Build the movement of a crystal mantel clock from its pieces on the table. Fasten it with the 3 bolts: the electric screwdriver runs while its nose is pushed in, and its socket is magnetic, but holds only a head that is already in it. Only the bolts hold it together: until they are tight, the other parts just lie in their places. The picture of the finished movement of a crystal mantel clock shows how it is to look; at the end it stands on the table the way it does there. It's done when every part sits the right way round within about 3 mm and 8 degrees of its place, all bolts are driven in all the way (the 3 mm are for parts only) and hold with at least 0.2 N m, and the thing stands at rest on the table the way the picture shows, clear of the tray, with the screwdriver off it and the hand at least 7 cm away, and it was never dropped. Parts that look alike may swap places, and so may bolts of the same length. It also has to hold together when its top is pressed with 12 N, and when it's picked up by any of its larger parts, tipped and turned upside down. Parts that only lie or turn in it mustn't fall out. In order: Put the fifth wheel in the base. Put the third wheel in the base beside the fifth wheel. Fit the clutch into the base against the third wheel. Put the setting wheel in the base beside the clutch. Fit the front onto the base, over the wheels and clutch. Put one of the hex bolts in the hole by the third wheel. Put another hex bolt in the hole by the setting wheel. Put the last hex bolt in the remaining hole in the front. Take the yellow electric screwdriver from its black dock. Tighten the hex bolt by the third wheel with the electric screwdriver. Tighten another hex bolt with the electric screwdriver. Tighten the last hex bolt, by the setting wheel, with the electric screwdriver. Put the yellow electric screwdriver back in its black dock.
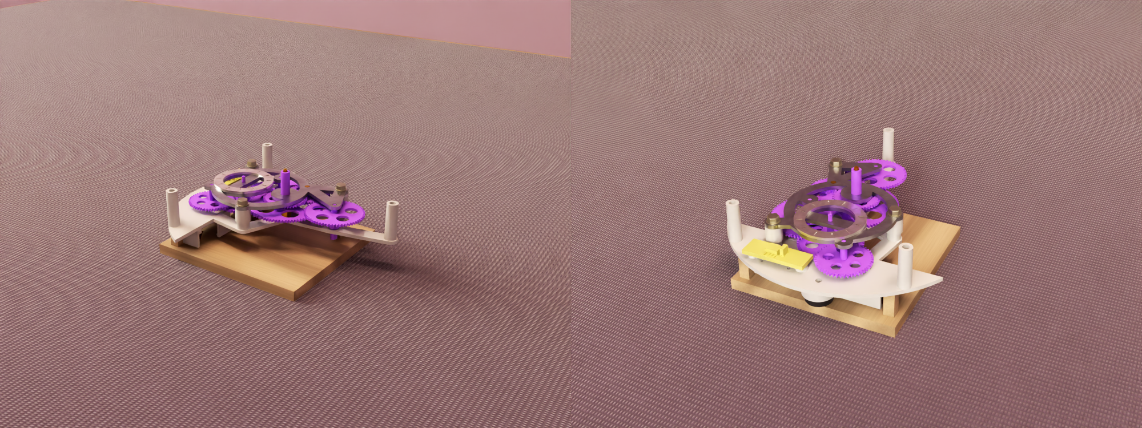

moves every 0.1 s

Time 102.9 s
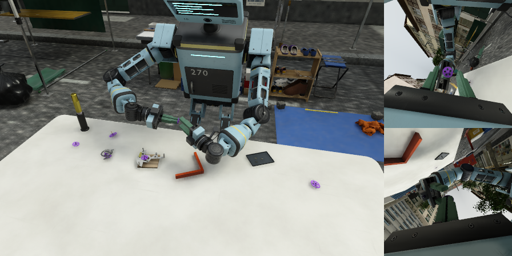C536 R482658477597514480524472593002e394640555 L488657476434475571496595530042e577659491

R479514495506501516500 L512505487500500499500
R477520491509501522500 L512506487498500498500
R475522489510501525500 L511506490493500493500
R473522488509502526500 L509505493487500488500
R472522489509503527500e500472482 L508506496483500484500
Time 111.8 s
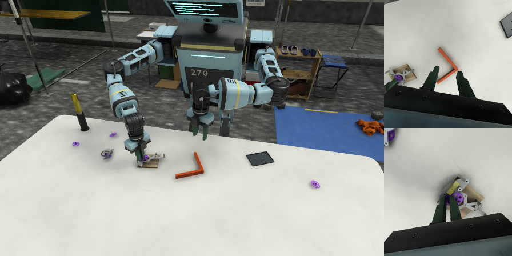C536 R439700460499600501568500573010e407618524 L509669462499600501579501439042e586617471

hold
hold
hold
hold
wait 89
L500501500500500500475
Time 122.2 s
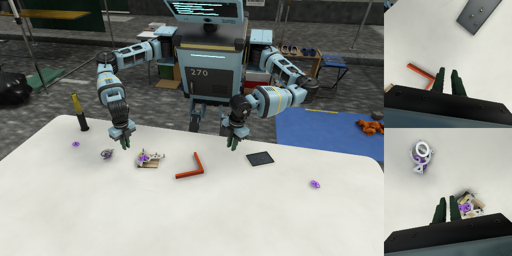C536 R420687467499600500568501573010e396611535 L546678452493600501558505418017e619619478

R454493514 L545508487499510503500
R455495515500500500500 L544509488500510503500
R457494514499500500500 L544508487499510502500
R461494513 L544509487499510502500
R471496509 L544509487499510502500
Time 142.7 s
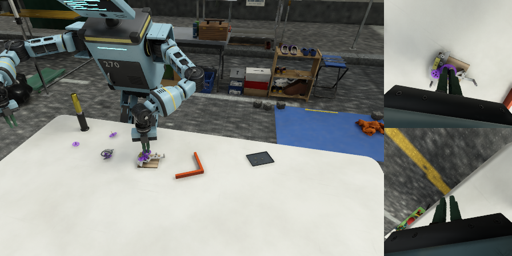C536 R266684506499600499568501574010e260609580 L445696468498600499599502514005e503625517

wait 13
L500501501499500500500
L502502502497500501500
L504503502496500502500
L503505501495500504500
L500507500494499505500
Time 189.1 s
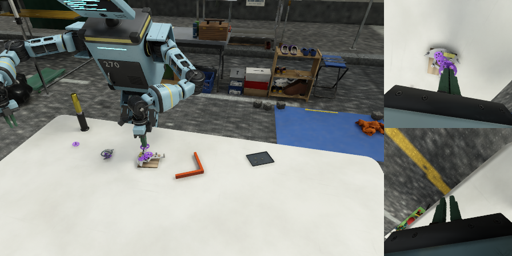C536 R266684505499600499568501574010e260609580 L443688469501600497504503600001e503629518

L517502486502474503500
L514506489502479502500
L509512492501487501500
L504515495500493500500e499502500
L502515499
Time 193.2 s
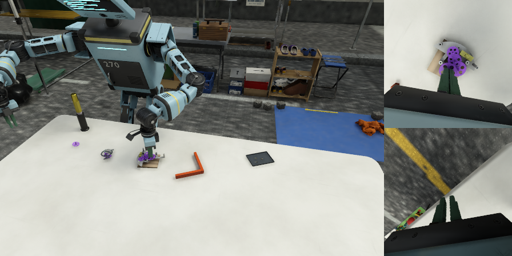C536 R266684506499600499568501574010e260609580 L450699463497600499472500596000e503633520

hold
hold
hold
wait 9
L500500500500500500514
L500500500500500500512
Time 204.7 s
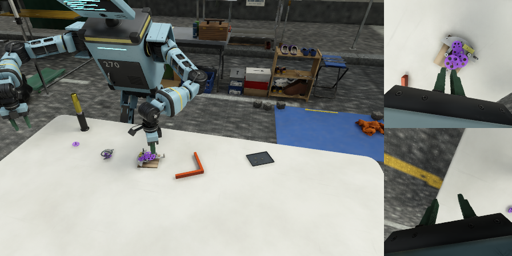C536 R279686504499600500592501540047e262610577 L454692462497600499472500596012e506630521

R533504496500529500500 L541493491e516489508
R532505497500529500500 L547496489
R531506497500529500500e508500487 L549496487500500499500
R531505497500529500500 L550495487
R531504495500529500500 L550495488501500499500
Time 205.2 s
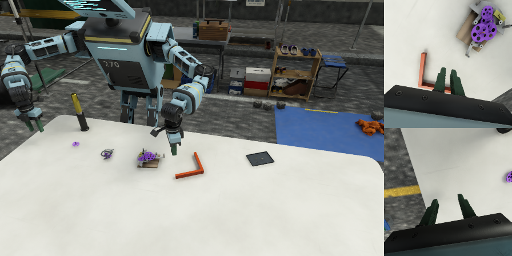C536 R298689502499600500598501480047e266611570 L482688455498600499472500596012e514625525

R532506496500529500500 L550496490
R532505496500530500500 L550495490
R531505496500530500500 L544495491
R531505497500529500500 L533496493500500499500
R531505496500529500500e513502484 L519498495
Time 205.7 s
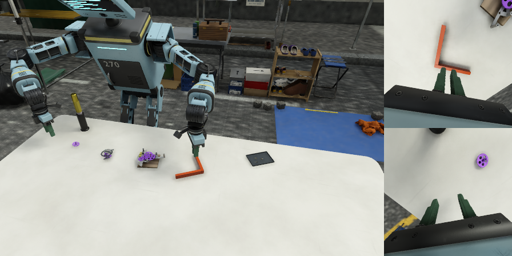C536 R314692500499600501576501435047e272615561 L503686451499600500472499596012e516623527

R531505495500529500500 L508499498
R531505495500529500500 Le501496500
R531504495499529499500
R531505495500529500500
R531505496500529500500 L500500500
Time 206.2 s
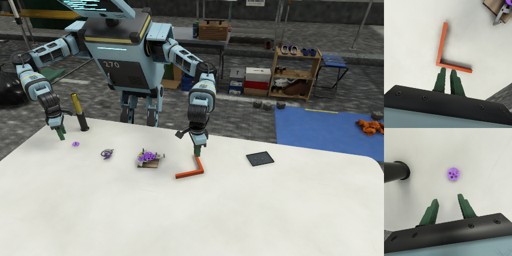C536 R333695497500600501525501403047e281617552 L505686450500600500472500596012e516622526

R530505496500528500500
R528505496500526500500
R522505498500520500500
R514504499500513500500
R507502499500507500500
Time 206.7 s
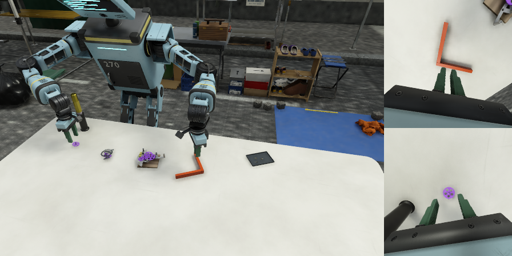C536 R345697496501600501487501401047e290621546 L505685450500600500472500596012e516622526

hold
hold
hold
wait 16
R500501500500501500500
R500504499500502500500
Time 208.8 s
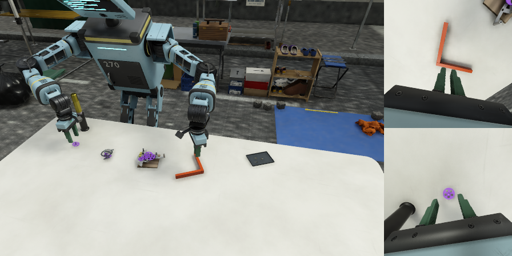C536 R345697496501600501485501401047e290621546 L505685450500600500472500596012e516622526

R501508499500503500500
R501513499499503499500
R501516498499502499500e504505499
R500514499500501500500
R501510500
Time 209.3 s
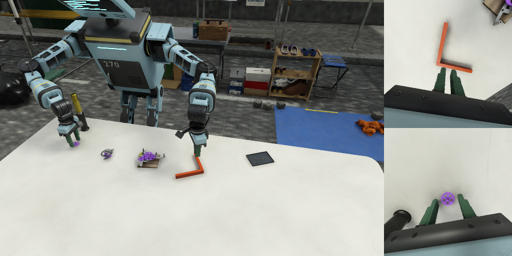C536 R345704495501600501482501402047e292624546 L505685450500600500472500596012e516622526

R500507501
R500503500
R500501500
hold
R500500500500500500460
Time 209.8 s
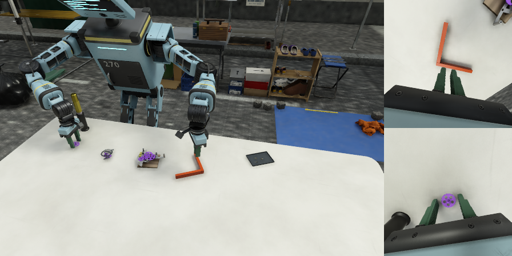C536 R345706495501600501482501402044e293625546 L505685450500600500472500596012e516622526

R499500500500500500460
R499500500500500500463
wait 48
L500500500500500500506
R500498500 L496499502500501501500
R500495500 L489497504499503503500
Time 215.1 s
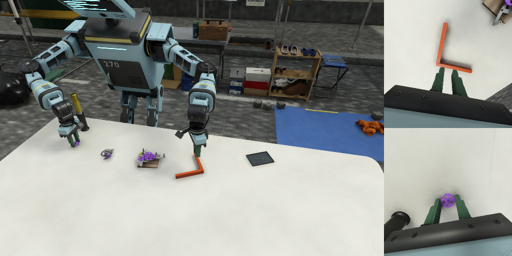C536 R345706495501600501482501402033e292625546 L505685450499600500473500596018e516622527

R501489500 L478495509498508505497
R501482501 L467493514498512508500
R501479501500496498500 L458491518498515511500
R502479501500491496500 L454489520497516512500
R504484501500485493500 L453489520496516512500
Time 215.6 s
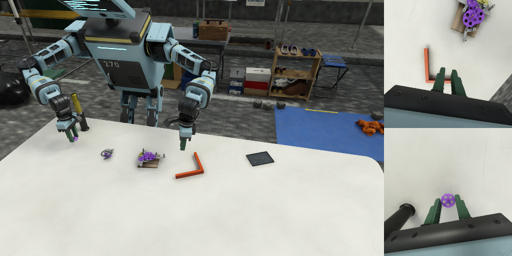C536 R346696496504600500488501401033e290621546 L486681458483599497495502600015e522622532

R505489502500479490500 L454490519495516512500
R506491503500476488500 L454490518494516513500
R506491503498475487500 L454489519494516513500e506498506
R507492503497475487500 L454489519493516512500
R507492503496476487500 L453489518492515512500
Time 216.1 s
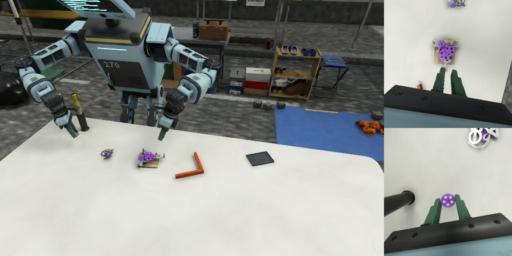C536 R349691497525597504532496405033e284622551 L461675469460592495523516596015e525621536

R507490502495476486500 L453489519491515512500
R506491503493476486500 L454490520491515511500
R506491503492477486500 L454490521490514511500
R507491503491477486500e495505507 L455490521489513512500
R507491502490477486500 L456490520489513512500
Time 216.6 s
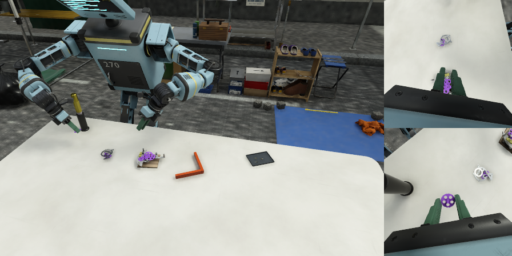C536 R352686498546588508566472430033e280626555 L435669480440580492542540582015e525624537

R506490502489478486500 L456489518488513511500
R506491503488479486500 L455489518488512511500
R506490502487480486500 L454488520487511511500e491509493
R506490503486480485500 L455489521486511511500
R506490503485481485500 L455489520486511510500
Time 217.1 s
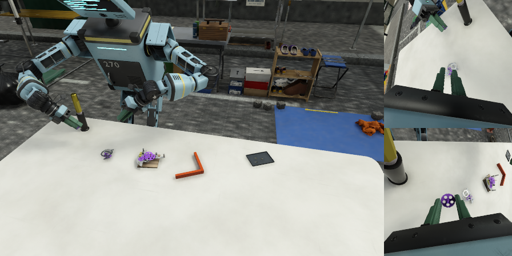C536 R356680500565575511574440470033e279631559 L410663491423563490547566558015e520630534

R506491503485482485500 L455490519486510510500
R505490503484483485500 L455489520485509511500
R505489503483484485500 L455489520484508511500
R505489503482484485500 L456488519484508511500e476520490
R506490503481485485500 L460490518486507509500
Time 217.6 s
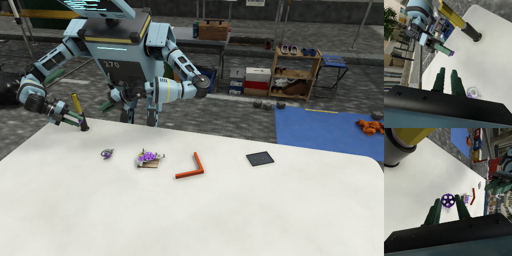C536 R359674501580558513556419515033e279638563 L385657502411544489540588527015e509641529

R506490503481486484500 L467491515488505508500
R505489503480488484500 L477494511491503506500
R506489502479489484500 L489497506
R506489503479490484500 L496499503498500501500
R505490503479491484500
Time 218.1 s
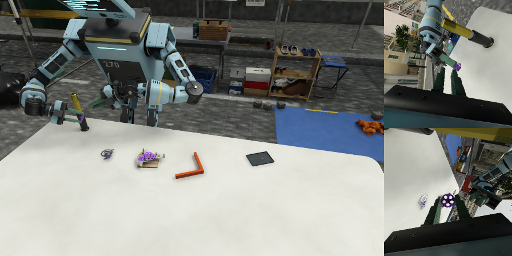C536 R362669503592538514524421557033e281646566 L375654507407534488533594512015e501648527

R504490503478492484500
R505489503478493484500
R505489502478494484500
R505489502477495484500
R504489503477497484500
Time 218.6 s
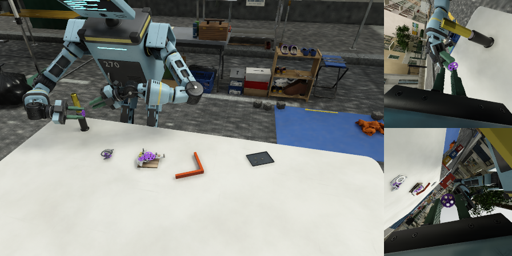C536 R364663504598515515494450587033e286655569 L375654507407534488533594512015e501648527

R504489503477498484500
R503489503479499484500
R504490502481499486500
R503492502485500489500
R502496501491500493500
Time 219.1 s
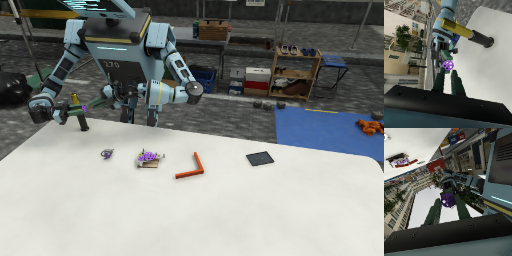C536 R366657506599494515484489598033e292662572 L375654507407534488533594512015e501648527

R500498500496500497500
R500499500
hold
hold
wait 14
L497500500501501500500
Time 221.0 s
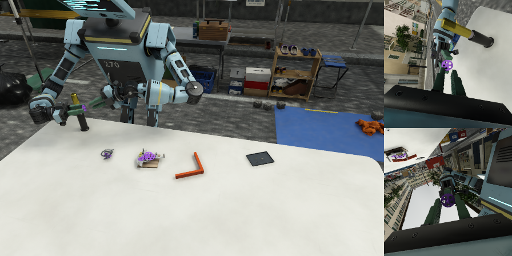C536 R366657506598492515484493598033e293663572 L375654507407534488533594512015e501648527

L494501499
L489503499
L486505499
L485505499
L487504498
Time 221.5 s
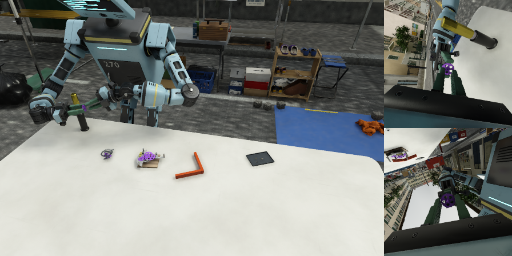C536 R366657506598492515484492598033e293663572 L368656507407534489533594513015e495651525

L491503499
L494502499
hold
L499500500
L500500500500500501485e501497498
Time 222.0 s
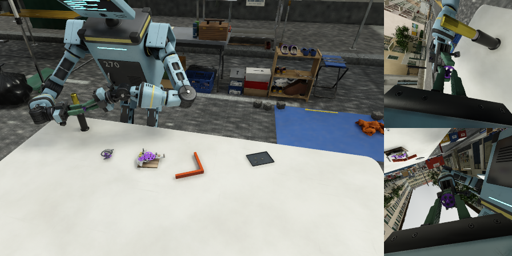C536 R366657506598492515484493598033e293663572 L365657506407534489533594513015e492652525

hold
R500500500499500500500
hold
hold
hold
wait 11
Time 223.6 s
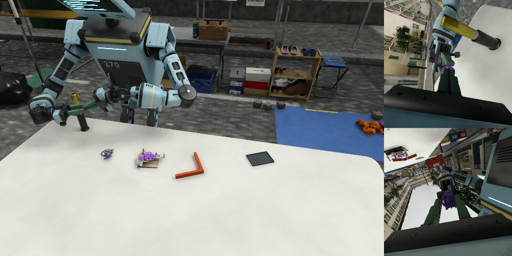C536 R366657506598492515484493599033e293663572 L365657506406534489532594513002e492652524

R500500500500500500515
hold
hold
R500500500
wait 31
R499500500
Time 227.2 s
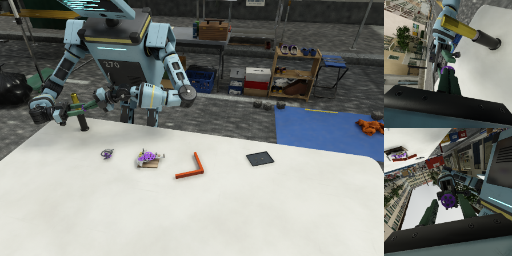C536 R366657506598492515484493599048e293663572 L365657506406533489532594513002e493652524

R496501499 L503499501
R492501498 L509499500499501498500
R488502498 L517501496496502495500
R484502497 L525504491492505492500
R482502496500500502500 L534509486487508487500
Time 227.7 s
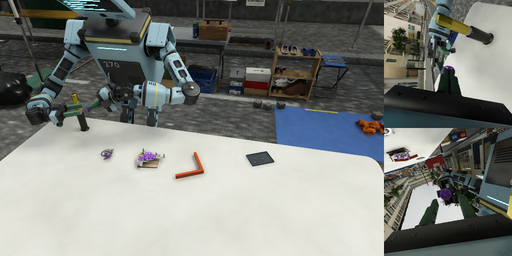C536 R360657505598492515484493599048e291662572 L373657505409539490539592505002e499645524

R483502495500500505500 L540513482483510483500
R487504495498500511500 L542516480483511481500
R491506493497500517500 L542517479483513480500
R494506492496500523500 L543517479483515480500
R496507491496500527500 L544516478484516480500
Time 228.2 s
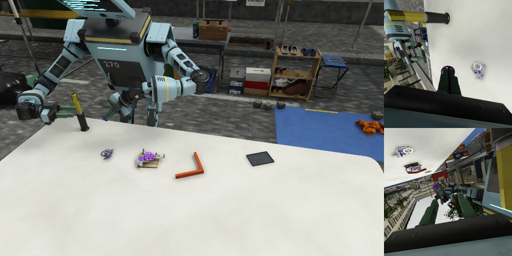C536 R354660501597517515486493599048e286654568 L396666494425566493564569466002e510630524

R496507491495500529500 L545516477486516481500
R495507490495500529500 L545516478487517481500e507485501
R493506490495500529500 L545516479488519481500
R493506491495500529500 L545515478489520481500
R493505491495500528500 L544516479490521481500
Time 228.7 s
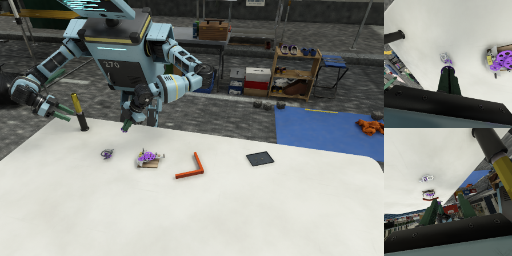C536 R351663496574567511489496599048e282639560 L421675482450587496564533431002e514623525

R492505490495500528500 L545515479491521481500
R491504489495500529500e507472480 L546514479493521481500
R492503489495500529500 L546514478495522481500
R492502489495500528500 L545514477496523482500e494493493
R491502490496500527500 L542515479497522483500
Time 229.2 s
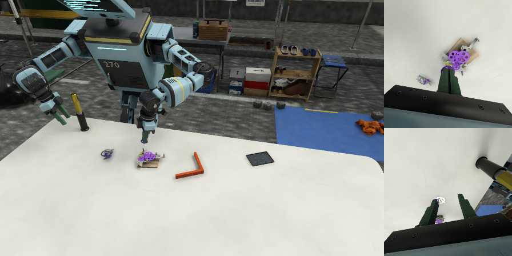C536 R347665491528596503490500600048e287626550 L447683470481598499535506407002e512620523

R492501492496500524500 L536516482498518486500
R494500494497500518500 L527518487499513489500
R497500496498500511500 L514519493500507494500
R499500498499500505500 L504519498500503498500
L501516501499501499500
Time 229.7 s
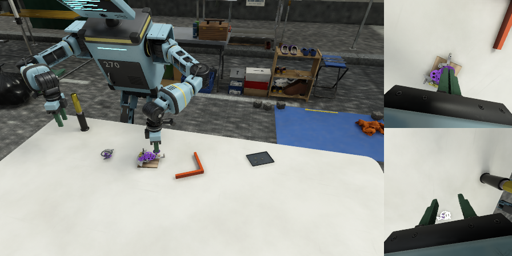C536 R345666488500600499490501600048e293620544 L459693464498600500515501401002e509622521

L500511501
L499505500
L499502500
hold
hold
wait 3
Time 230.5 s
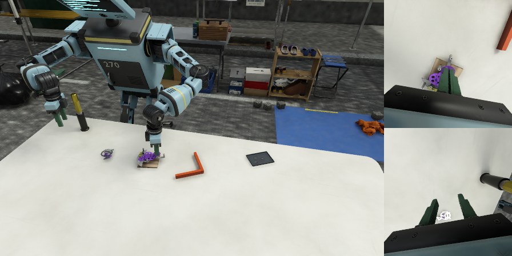C536 R345666488500600498490502600048e293620544 L459696464498600499515499401002e509623521

hold
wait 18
L501501500503501500500
L501502499505503499500
L500503498507503500500
L500503499508501501500
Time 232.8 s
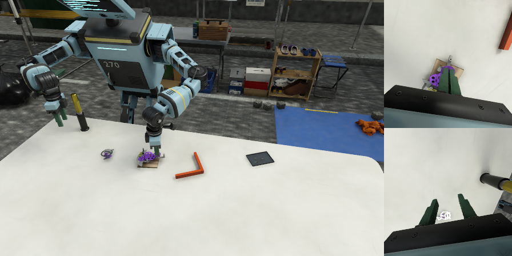C536 R345666488500600498490502600048e293620544 L459696464498600506512506401002e506624519

L499503500505500502500
L500504501502500501500
L500504501
hold
L500501499
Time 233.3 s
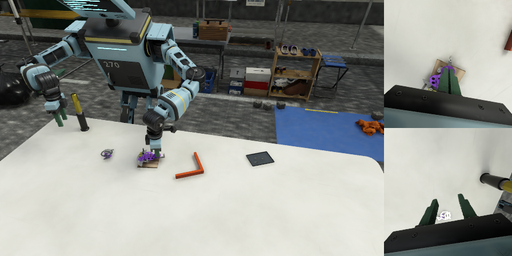C536 R345666488500600498490502600048e293620544 L459698464497599511512512401002e505625518

L500501498
hold
L500501499
L500500499499500500500
L500500499497500499500
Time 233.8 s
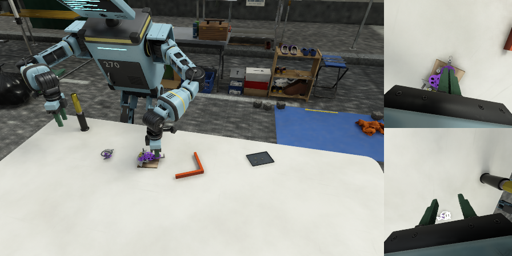C536 R345666488500600498490502600048e293620544 L459698463497599511512511401002e504625518

L500500500496500499500
L500501502495500498500
L500501502495500498500
L500501501496500499500
L500501501497500499500
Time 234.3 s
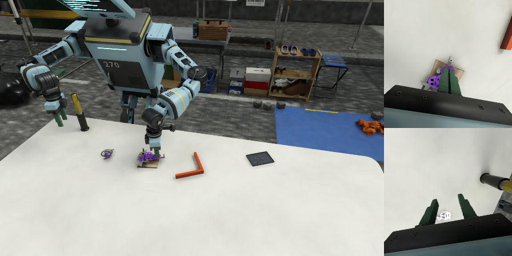C536 R345666488500600498490502600048e293620544 L459699464500600502512502401002e507625520

L500502500497500499500e501497500
L500503500
L500503500
hold
hold
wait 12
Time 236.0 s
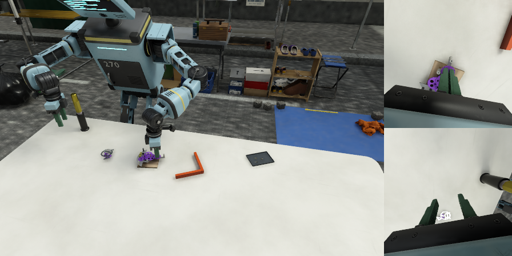C536 R345666488500600498490502600048e293620544 L459700464501600500512500401002e507624520

L500501500500500500515
L500501500500500500507
hold
hold
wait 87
R500499500
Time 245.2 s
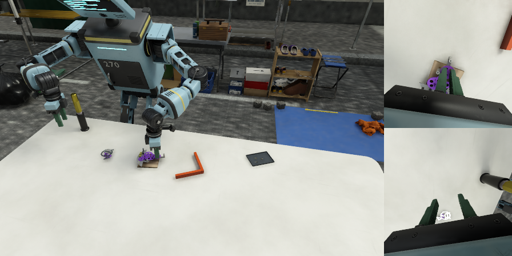C536 R345666488500600498490502600048e293620544 L459700464501600500512500401008e507624520

R500495500 L500498500
R500490500 L500493500
R500483500 L499486500
R500479501 L496482501500499500509
R500480501 L488483502500496499500
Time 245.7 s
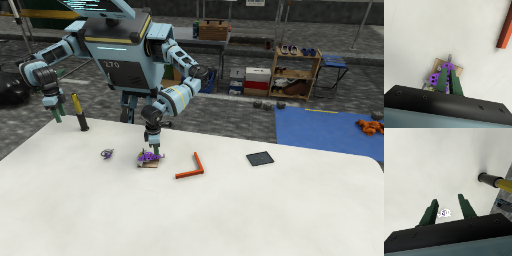C536 R345659488500600498490502600048e293617544 L458695464500600499513499401014e508623520

R500484500 L479488503499493499500
R500490499 L468494505499490500500
R500495499 L459497507499487500500
L455499507499486499500e474503485
L455501507498486499500
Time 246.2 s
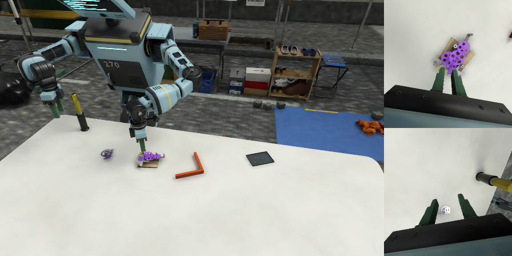C536 R345654488500600498490502600048e293614543 L442691467502600498530498405017e499623514

L455503507498486499500
L455505508499486500500
L454505507498485500500
L454506507498485500500e463505490
L453506507498486500500
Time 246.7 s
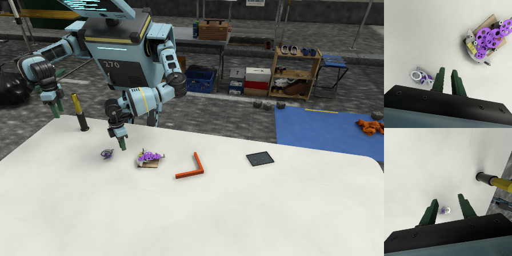C536 R345654488500600498490501600048e293614543 L414694471504600495557494418017e480627508

L454506507498486500500
L456506507498486500500
L462505506498488500500
L472504504498491500500
L482503503499494500500
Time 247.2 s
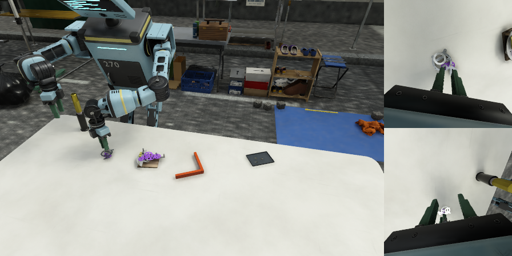C536 R345654488500600499490501600048e293614543 L393696475506600493575491434017e460631506

L492501501
L498500500
L500500500
hold
hold
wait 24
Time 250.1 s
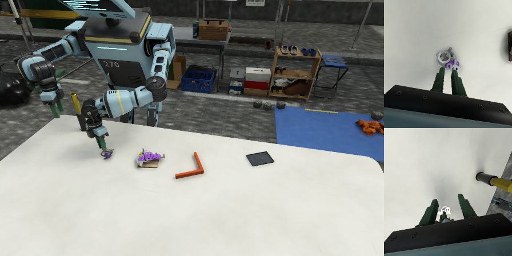C536 R345654488500600498490502600048e293614543 L390697475506600493576491436017e458632506

L501502499
L502506498501499501500
L502511498
L502515497501499500500
L502515498e498504501
